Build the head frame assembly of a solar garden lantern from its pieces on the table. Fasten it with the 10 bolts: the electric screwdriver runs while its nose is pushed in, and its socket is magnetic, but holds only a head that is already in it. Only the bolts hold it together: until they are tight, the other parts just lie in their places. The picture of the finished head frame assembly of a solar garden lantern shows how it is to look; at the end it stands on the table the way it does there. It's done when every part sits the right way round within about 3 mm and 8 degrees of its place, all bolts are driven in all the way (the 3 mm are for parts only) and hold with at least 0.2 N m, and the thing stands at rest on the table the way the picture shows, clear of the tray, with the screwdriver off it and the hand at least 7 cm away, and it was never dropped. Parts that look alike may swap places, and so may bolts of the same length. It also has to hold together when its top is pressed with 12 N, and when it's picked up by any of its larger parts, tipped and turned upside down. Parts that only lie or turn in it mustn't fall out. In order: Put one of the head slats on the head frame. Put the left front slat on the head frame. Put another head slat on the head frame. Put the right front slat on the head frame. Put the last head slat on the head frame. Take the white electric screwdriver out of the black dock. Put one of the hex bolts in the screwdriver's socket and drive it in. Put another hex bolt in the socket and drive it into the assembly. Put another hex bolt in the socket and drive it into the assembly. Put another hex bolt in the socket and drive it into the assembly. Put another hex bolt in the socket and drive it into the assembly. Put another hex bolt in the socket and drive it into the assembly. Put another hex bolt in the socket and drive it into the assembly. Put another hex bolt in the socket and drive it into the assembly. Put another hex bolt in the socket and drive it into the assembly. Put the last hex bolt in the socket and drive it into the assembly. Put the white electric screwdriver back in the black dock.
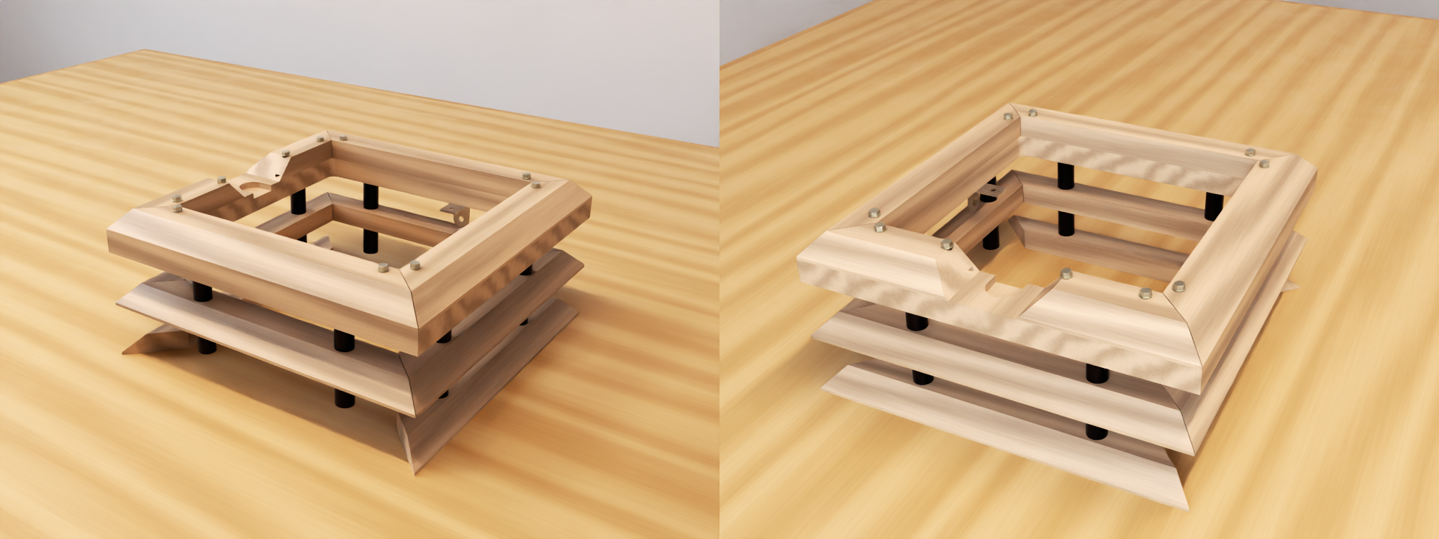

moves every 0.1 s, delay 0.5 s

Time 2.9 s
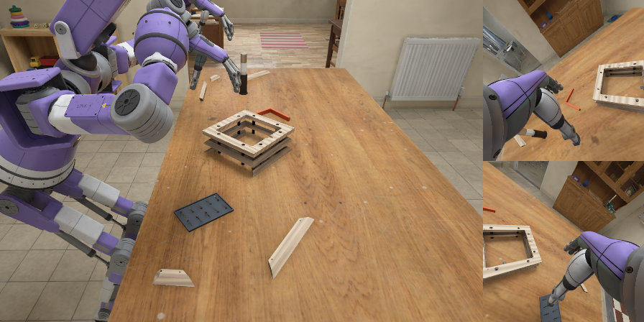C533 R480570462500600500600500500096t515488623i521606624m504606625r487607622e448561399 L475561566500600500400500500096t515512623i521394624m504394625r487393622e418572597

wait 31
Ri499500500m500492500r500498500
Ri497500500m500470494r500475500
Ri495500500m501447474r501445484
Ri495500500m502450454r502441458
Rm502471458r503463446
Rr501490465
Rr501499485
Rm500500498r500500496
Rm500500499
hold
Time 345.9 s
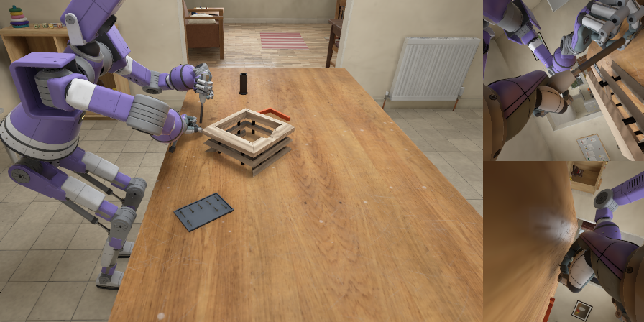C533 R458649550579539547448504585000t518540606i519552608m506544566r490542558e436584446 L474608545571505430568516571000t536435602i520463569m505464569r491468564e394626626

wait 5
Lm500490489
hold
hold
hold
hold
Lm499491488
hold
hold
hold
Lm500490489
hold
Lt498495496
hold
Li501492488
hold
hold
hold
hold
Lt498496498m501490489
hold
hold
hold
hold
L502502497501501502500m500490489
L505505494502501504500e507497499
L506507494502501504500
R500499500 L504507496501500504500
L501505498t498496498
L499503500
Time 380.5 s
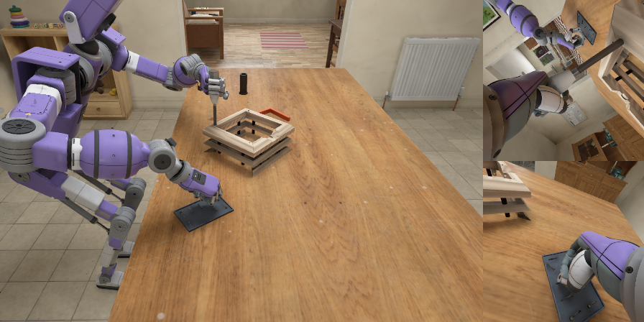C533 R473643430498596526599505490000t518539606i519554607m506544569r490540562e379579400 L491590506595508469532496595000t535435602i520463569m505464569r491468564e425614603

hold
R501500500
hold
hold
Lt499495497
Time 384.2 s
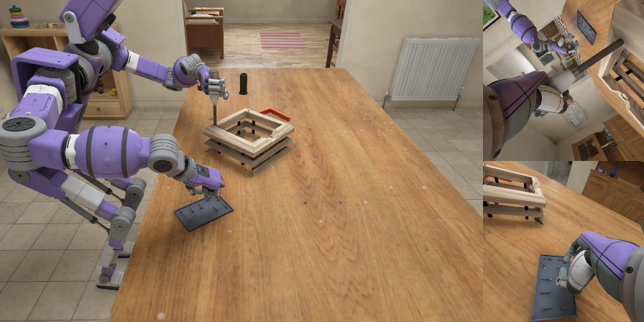C533 R473631427486597522592505538004t518533607i518561608m507543574r490540566e386578402 L491590506595508469532496595000t536435602i520463569m505464568r490468564e425614603

R503487505499470500500 Lr500489487
R503490504499470500500
R502493504499470501500e534493525
R503496505499470501500
R503499505499470500500
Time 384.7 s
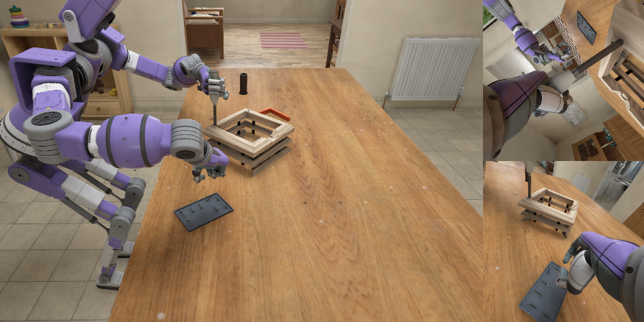C533 R474622429478597513563504578004t518533607i518561608m507543574r490540566e402577408 L491590506595508469532496595000t536435602i520463569m505464568r490468564e425614603

R502502505499470500500
R502505505499470501500
R501508505499471501500e523493529
R501511506500471500500
R501512504499470500500
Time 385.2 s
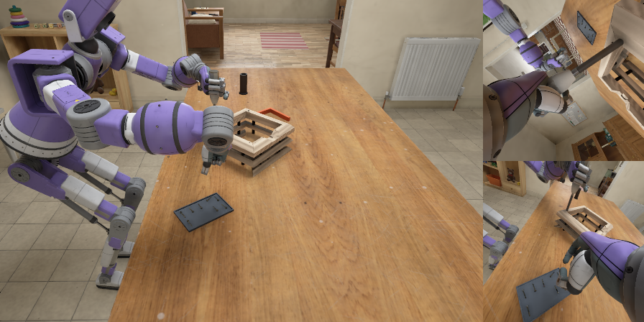C533 R475617431475597497507505600004t518533607i518561608m507543574r490540566e419575421 L492590506595508469532496595000t536435602i520463569m505464568r491468564e425614603

R502515504499470500500 Lr499489487
R502516504500471500500e511495521
R502519505500470500500 Lt498495496
R501521504500470500500
R501524504500470500500
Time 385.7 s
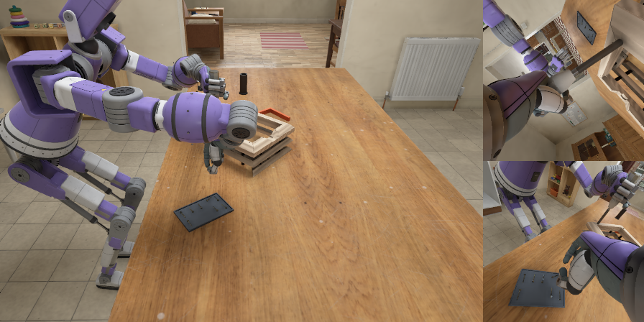C533 R476621433479597486459505591004t518533607i518561608m507543574r490540566e431572436 L492590506595508469532496595000t536435602i520463569m505464568r491468564e425614603

R501526503499470500500
R501526503499470500500 Lt498495498
R501524503500473500500e500499501
R501521503500477500500 Li501493487
R501515503500483500500 Lt498495497
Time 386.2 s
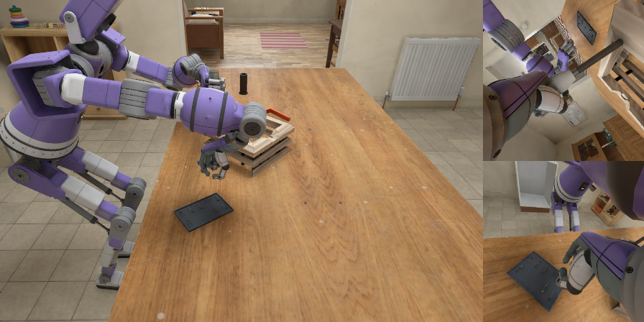C533 R477631435490597476417505556004t518533607i518561608m507543574r490540566e435572442 L492590506595508469532496595000t535434601i520463569m505464568r491468564e425614603

R500511502500489500500
R500506501500494500500
R500502500
hold
hold
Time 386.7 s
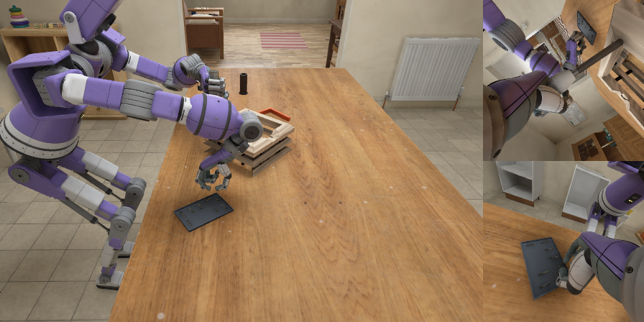C533 R478643437502596474401505510004t518533607i518561608m507543574r490540566e435573443 L492590506595508469532496595000t535435602i520463569m505464568r491468564e425614603

hold
hold
hold
Li502493488
hold
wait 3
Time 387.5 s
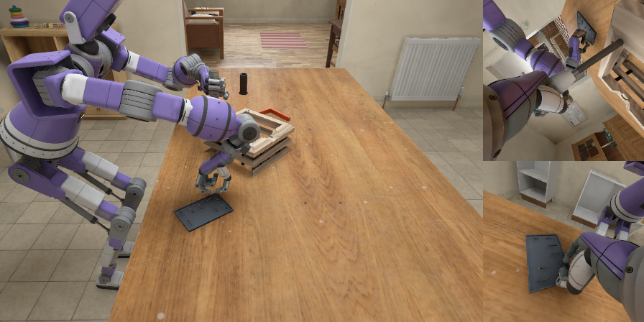C533 R478645437504596474400505503004t518533607i518561608m507543574r490540566e435573443 L492590506595508469532496595000t535435602i520463569m505464568r490468564e425614603

hold
hold
Lr498489487
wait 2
R501502496
R502505491 Lr499489487
R503508485500501500500
R503510480
R503510483 Lt499495497
R502511490
R502509496 Lr500489487
R501508498
R501506499
R500505500 Lm499490489
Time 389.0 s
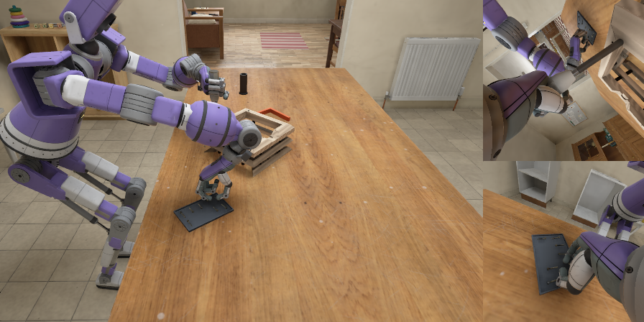C533 R479649430504596474400505504004t518533607i518561608m507543574r490540566e435577443 L492590506595508469532496595000t535435602i520463569m505464568r490468564e425614603

Lt498495497
Li501493488
Ri499500501
Lm500490489
hold
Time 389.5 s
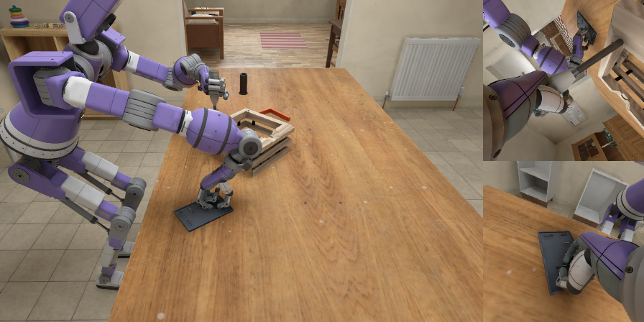C533 R479652428504596474400505504003t518533607i518560607m507543574r490540566e435580444 L491590506595507469532496595000t536435602i520463569m505464568r491468564e425614603

Rt500501500
Lm501490489
Rt500505500i500496501 Lr499489487
hold
Ri501496501
Ri501496501
Rt500501500i501496500 Li502493488
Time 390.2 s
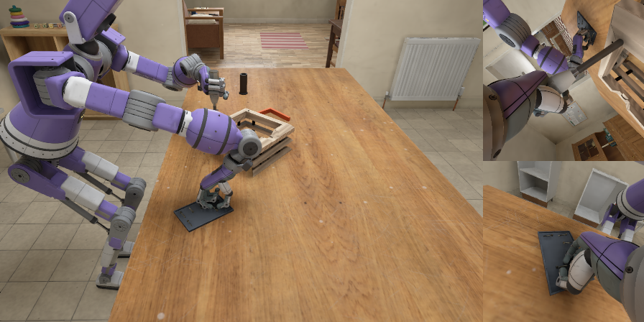C533 R479652428504596474400505504003t518534606i518560607m507543574r490540566e435580444 L491590506595507469532496595000t536435602i520463569m505464568r491468564e425614603

Rt500502500i500497500
Rt500503500
R500500500t500500499
R500497500t500502499i500498499m500500498r500500497
R501492500m500500497
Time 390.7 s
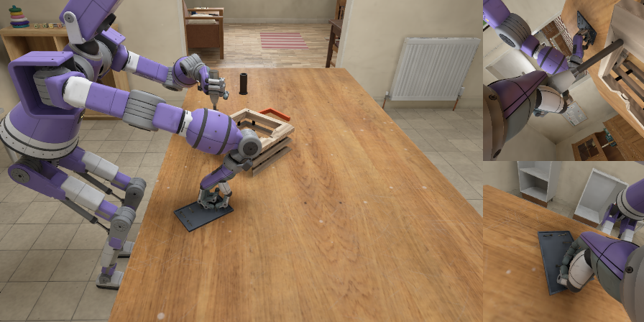C533 R479652429504596474400505504000t518539606i520553608m507543574r490540566e435580444 L491590506595507469532496595000t536435602i520463569m506464568r491468564e425614603

R501491500t500503499i500497498m500500497r500500497
R500495500m500500497r500500497
Rm500500497 Lm500490489
Rm500500497r500501498
Rm500500497r500501498
